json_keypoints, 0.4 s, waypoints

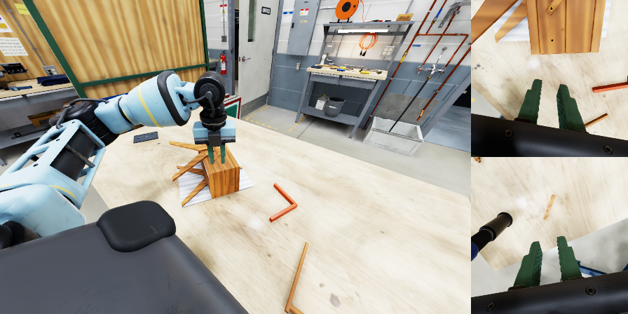R 455 -329 223, -1 0 -100, 98 -20 0, 22. L 446 343 237, 0 0 -100, 71 -71 0, 22. Base. Head 40 38. Camera 186 55 547, 61 50 -62, 64 -77 0
{"right": {"points": [455.6, -329.0, 342.6, 434.3, -325.1, 222.7, 475.5, -333.3, 222.5]}, "left": {"points": [446.0, 342.8, 357.2, 461.1, 327.7, 237.3, 431.6, 357.4, 237.1]}, "base": [0.0, 0.0, 0.000], "head": [0.690, 0.665]}

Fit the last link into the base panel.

{"right": {"points": [462.6, -315.5, 261.8, 444.2, -304.5, 141.9, 480.5, -325.6, 141.8]}, "left": {"points": [446.0, 342.8, 357.2, 461.1, 327.7, 237.3, 431.6, 357.3, 237.1]}, "base": [0.0, 0.1, 0.000]}
